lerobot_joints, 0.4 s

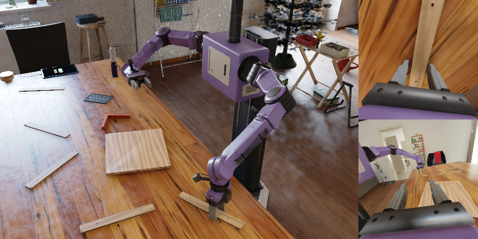R joints 81 71 79 102 165 70 -132, 470 -160 217, 0 100 0, 100 0 0, 58. L joints 115 69 31 72 93 70 -91, 479 577 15, 0 -1 -100, -89 -45 0, 50. Torso joints 700. Base. Camera 1025 1353 987, -38 -76 -52, -89 45 0
{"right_j1.pos": 80.6, "right_j2.pos": 71.3, "right_j3.pos": 78.7, "right_j4.pos": 101.9, "right_j5.pos": 165.0, "right_j6.pos": 70.1, "right_j7.pos": -131.8, "right_grip.pos": 62, "left_j1.pos": 114.8, "left_j2.pos": 68.7, "left_j3.pos": 30.6, "left_j4.pos": 71.7, "left_j5.pos": 93.1, "left_j6.pos": 70.1, "left_j7.pos": -90.6, "left_grip.pos": 53, "t1.pos": 700.4, "forward.pos": 0.0, "left.pos": 0.0, "turn_left.pos": 0.0}

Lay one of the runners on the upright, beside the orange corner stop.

{"right_j1.pos": 80.6, "right_j2.pos": 71.3, "right_j3.pos": 78.7, "right_j4.pos": 101.9, "right_j5.pos": 165.0, "right_j6.pos": 70.1, "right_j7.pos": -131.8, "right_grip.pos": 62, "left_j1.pos": 114.3, "left_j2.pos": 68.5, "left_j3.pos": 30.8, "left_j4.pos": 71.3, "left_j5.pos": 93.5, "left_j6.pos": 69.7, "left_j7.pos": -90.7, "left_grip.pos": 50, "t1.pos": 700.3, "forward.pos": 0.0, "left.pos": 0.0, "turn_left.pos": 0.0}
